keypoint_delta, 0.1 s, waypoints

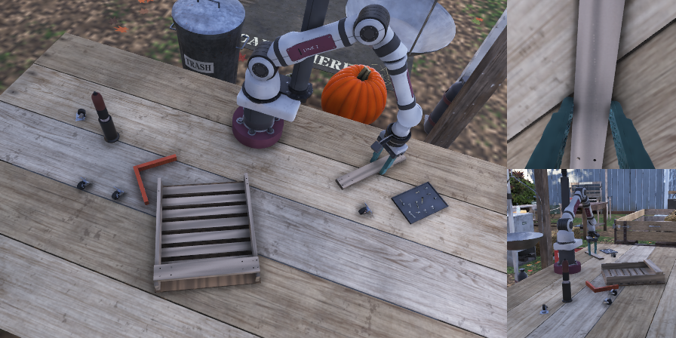R 469 972 685, 0 100 1, -47 -1 88, 37. Camera 986, 6 83 56, 100 -7 0

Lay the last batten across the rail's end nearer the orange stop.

R499494499495499509505499491
